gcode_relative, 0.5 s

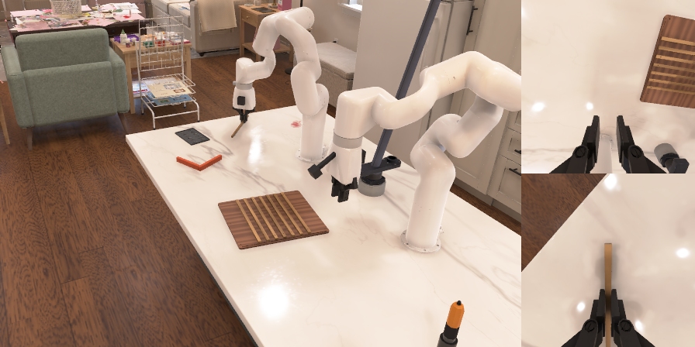R 168 -757 792, 0 0 -100, -74 67 0, 6. L 385 303 1023, 0 -2 -100, 0 -100 2, 22. Camera 1141 1253 1740, -41 -77 -49, -89 46 2

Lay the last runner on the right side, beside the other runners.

T1 G91 G1 X3.9 Y10.0 Z60.4 A0.9 B-0.1 C-1.2 S0.0
T2 G91 G1 X37.1 Y-73.9 Z12.8 A-14.3 B0.2 C-0.2 S22.4
